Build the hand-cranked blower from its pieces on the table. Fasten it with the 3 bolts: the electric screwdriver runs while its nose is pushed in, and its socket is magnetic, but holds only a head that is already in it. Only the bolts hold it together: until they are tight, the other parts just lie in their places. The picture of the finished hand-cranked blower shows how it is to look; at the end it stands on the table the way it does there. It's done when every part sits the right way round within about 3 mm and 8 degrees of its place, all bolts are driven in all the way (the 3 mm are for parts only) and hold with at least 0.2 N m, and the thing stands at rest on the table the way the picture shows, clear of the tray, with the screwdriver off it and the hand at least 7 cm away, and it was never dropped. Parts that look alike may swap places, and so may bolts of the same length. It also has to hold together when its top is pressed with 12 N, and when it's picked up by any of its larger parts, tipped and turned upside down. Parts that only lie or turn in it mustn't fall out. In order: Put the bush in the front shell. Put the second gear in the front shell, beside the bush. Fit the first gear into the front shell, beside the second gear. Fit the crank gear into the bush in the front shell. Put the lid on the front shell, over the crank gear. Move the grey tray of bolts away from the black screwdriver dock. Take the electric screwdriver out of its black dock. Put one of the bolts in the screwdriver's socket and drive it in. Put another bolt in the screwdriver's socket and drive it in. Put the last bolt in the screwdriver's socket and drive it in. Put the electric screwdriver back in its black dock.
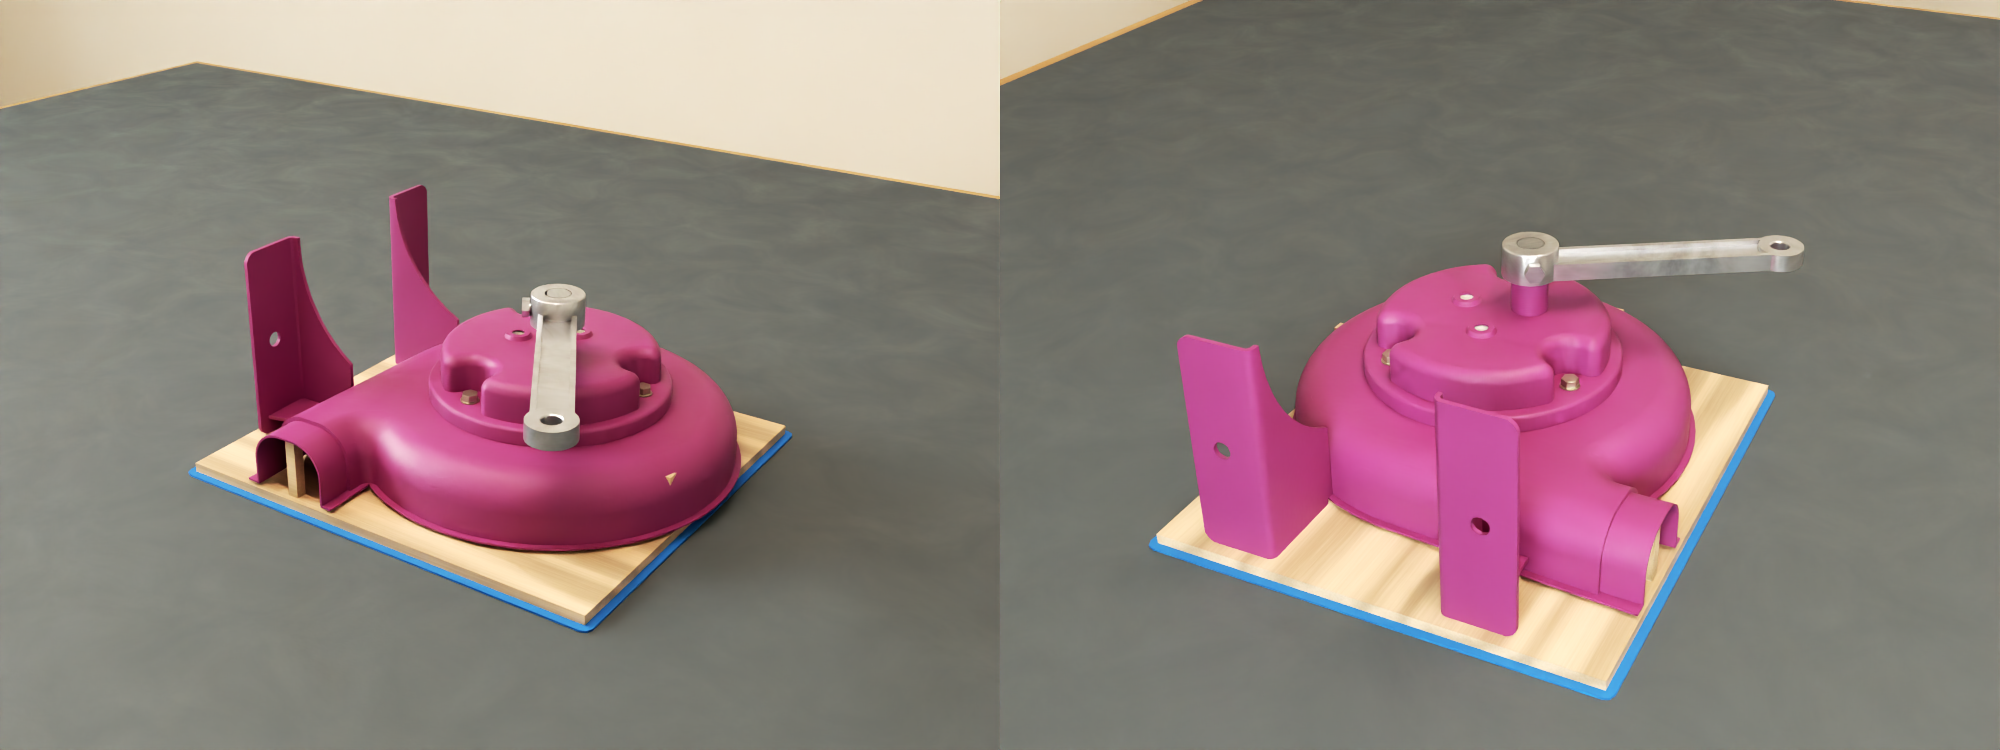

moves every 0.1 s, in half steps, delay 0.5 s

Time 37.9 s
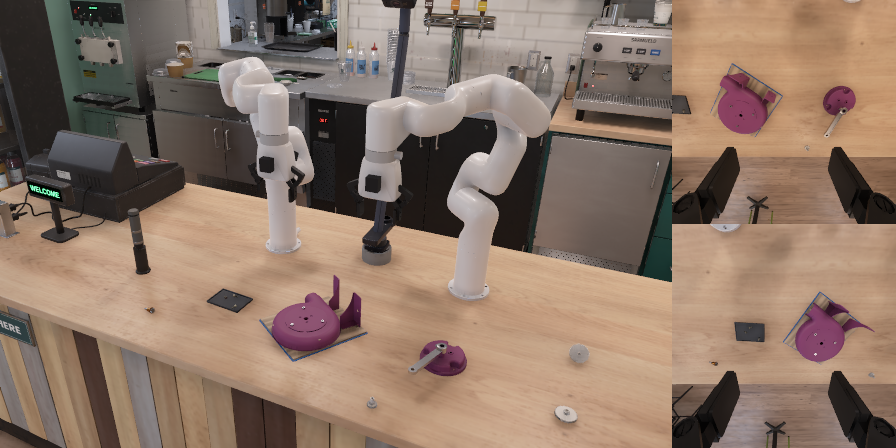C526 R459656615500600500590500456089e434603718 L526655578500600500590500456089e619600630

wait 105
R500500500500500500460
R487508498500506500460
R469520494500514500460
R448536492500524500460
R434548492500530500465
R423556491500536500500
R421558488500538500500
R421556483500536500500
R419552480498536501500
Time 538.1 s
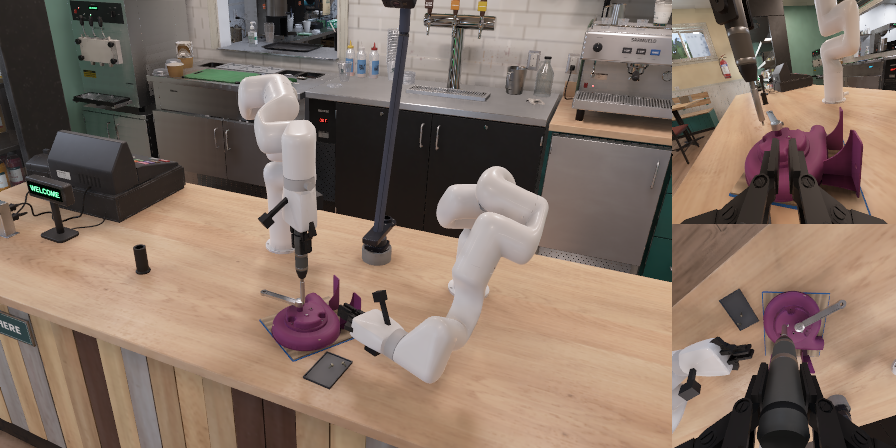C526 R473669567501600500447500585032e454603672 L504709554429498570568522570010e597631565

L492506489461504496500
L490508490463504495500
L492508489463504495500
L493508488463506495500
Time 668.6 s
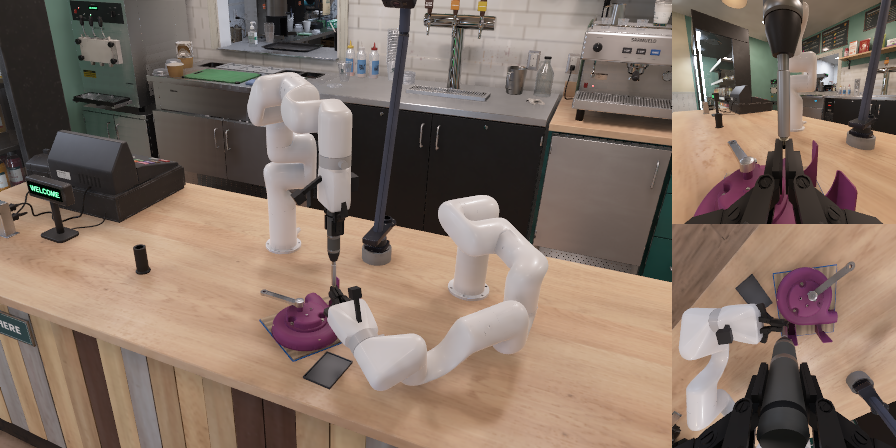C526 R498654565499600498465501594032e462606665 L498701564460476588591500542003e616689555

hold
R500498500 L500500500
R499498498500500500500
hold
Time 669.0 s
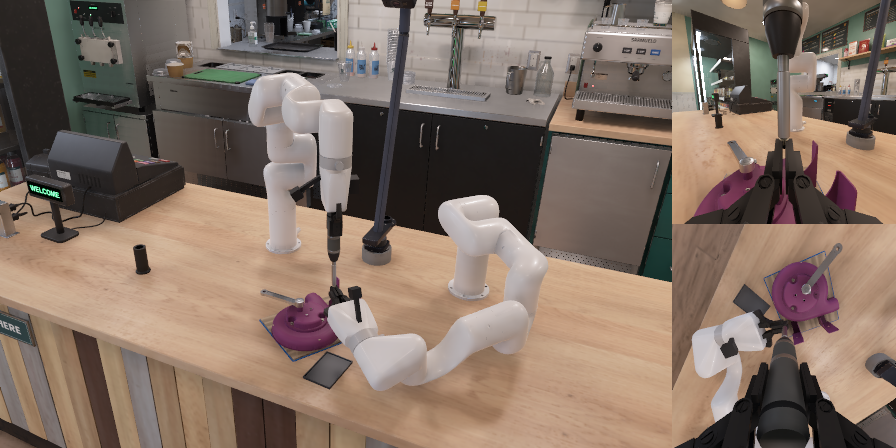C526 R498655565499600499491501600032e463606665 L498701565460476588591501541003e616689555

R500498500
hold
hold
hold
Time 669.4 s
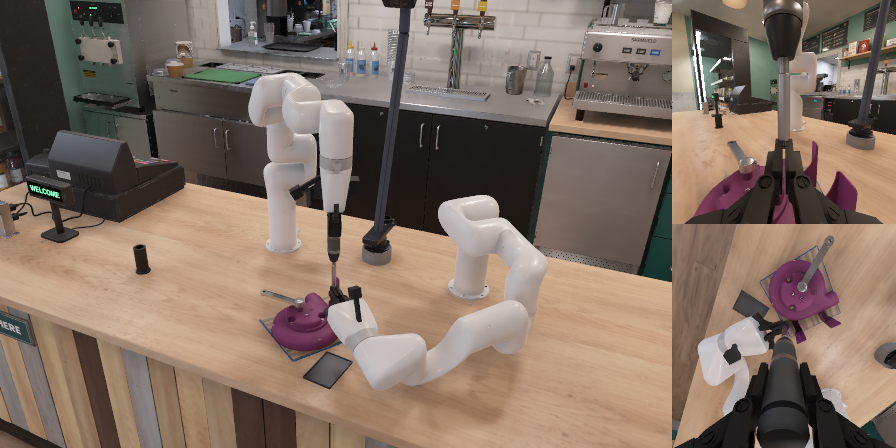C526 R498655565499600499496501600032e463606665 L498701565460476588591501542003e616689555

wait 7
L500502500500500500514
L500502500500500500503
hold
L500500500
hold
hold
hold
hold
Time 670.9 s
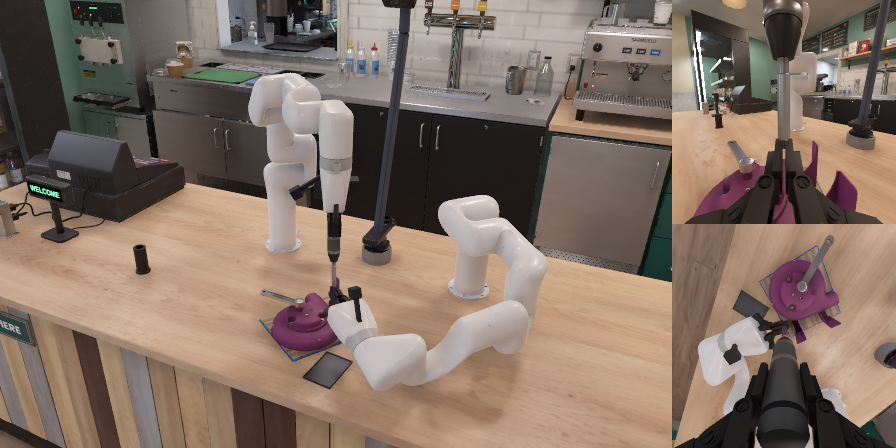C526 R498655565499600499496501600032e463606665 L498701565460476588591501541003e616689555

hold
hold
hold
hold
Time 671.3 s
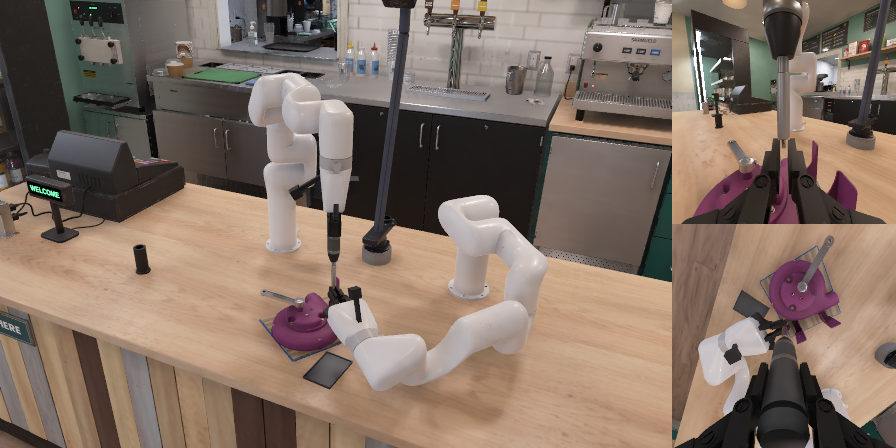C526 R498655565498600499496501600032e463606665 L498701565460476588591500542008e616689555

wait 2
L503506496
L506510490
L510512481
L513508473
L512506471
L510502472
L505500484
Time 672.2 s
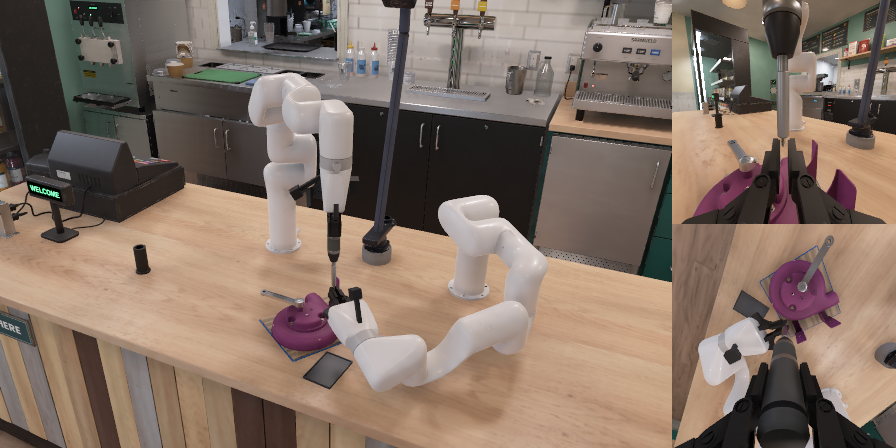C526 R498655565498600499496501600032e463606665 L499702564460476588591500542008e616690555

hold
hold
hold
hold
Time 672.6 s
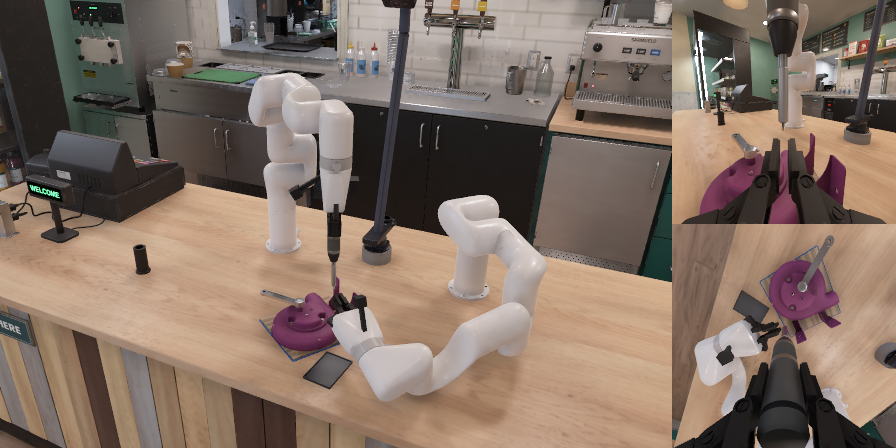C526 R498655565498600499496501600032e463606665 L501703558460476588591500542008e614690555

hold
hold
hold
hold
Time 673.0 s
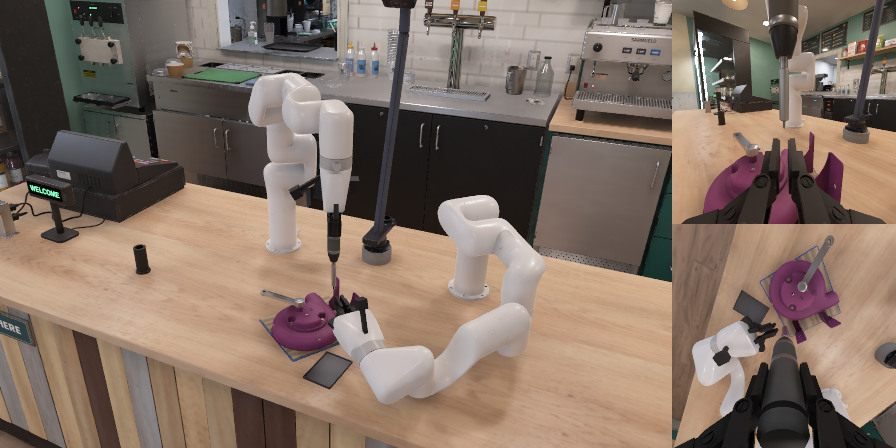C526 R498655565498600499496501600032e463606665 L502703557460476588591501542008e614690555

hold
hold
hold
hold
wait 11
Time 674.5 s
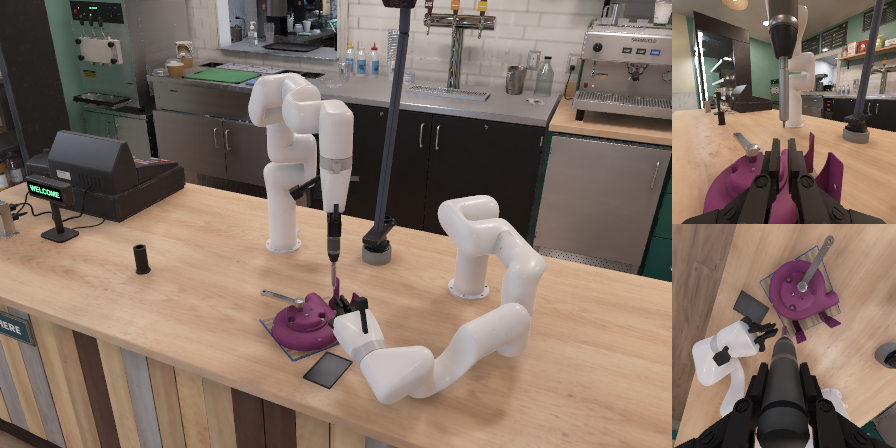C526 R498655565498600499496501600032e463606665 L502703557460476588591501542008e614690555

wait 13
R494502506 L500500500503502494500
R481510519 L500500500509506479500
R463522538 L500500500517510459500
R446536556 L500498500527518436500
